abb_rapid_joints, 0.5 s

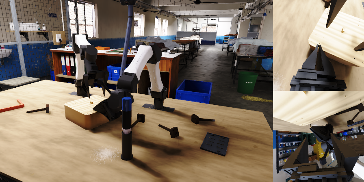R joints 48 16 90 26 88 -3, 391 73 912, 47 58 -67, -79 62 -1, 74. L joints 6 25 101 42 38 98, 439 96 865, 3 -79 -61, -100 3 -9, 5. Camera 1135 604 1220, -88 -37 -30, -39 92 2
T_ROB_R: MoveAbsJ [47.9,16.3,89.9,25.7,87.5,-3.3], vmax, fine, tool0;
T_ROB_R: g_MoveTo 74.0;
T_ROB_L: MoveAbsJ [6.4,25.2,101.4,41.9,38.2,97.6], vmax, fine, tool0;
T_ROB_L: g_MoveTo 5.3;

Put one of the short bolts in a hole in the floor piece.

T_ROB_L: MoveAbsJ [6.7,24.3,104.7,36.5,38.0,98.6], vmax, fine, tool0;
T_ROB_L: g_MoveTo 0.0;
